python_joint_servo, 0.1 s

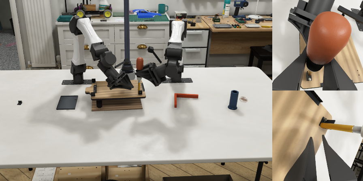R joints 30 11 109 21 66 72, 383 8 118, 29 64 -71, 43 58 69, 16. L joints 13 23 86 64 27 99, 404 42 209, -16 -88 -45, -99 16 4, 29. Camera 1876 -40 835, -90 5 -44, 5 100 0
right.servo_j([0.517, 0.194, 1.907, 0.369, 1.143, 1.248])
right.gripper.move(0.016)
left.servo_j([0.234, 0.410, 1.508, 1.121, 0.471, 1.731])
left.gripper.move(0.029)

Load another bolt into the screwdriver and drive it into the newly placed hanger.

left.gripper.move(0.019)
